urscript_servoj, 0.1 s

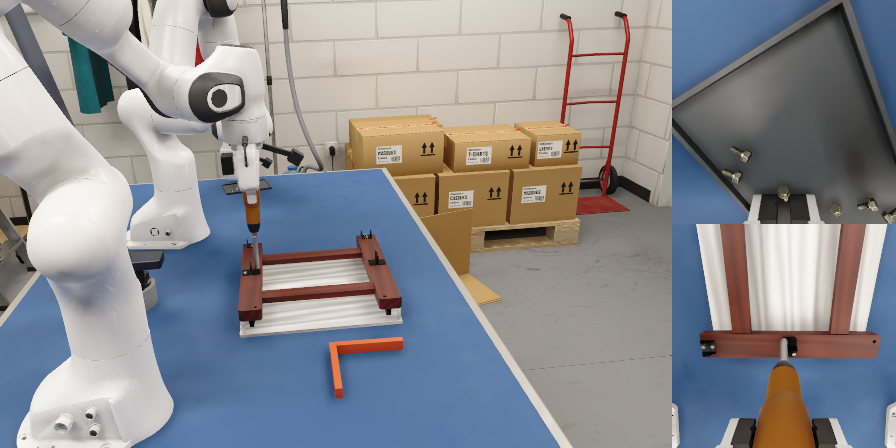R joints 6 -24 56 150 27 47 40, 269 -3 231, 1 0 -100, 1 -100 0, 35. L joints -61 23 -5 150 15 7 83, 205 747 15, 0 0 -100, -28 -96 0, 8. Camera 319 -1138 618, 9 92 -38, 99 -11 -3
servoj([0.0962, -0.4259, 0.9728, 2.6170, 0.4693, 0.8268, 0.6915]) # right
rq_move(143) # right
servoj([-1.0728, 0.4002, -0.0832, 2.6205, 0.2631, 0.1270, 1.4500]) # left
rq_move(230) # left

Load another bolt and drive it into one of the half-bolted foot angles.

servoj([0.0971, -0.4215, 0.9751, 2.6242, 0.4746, 0.8125, 0.6890]) # right
rq_move(255) # right
rq_move(255) # left
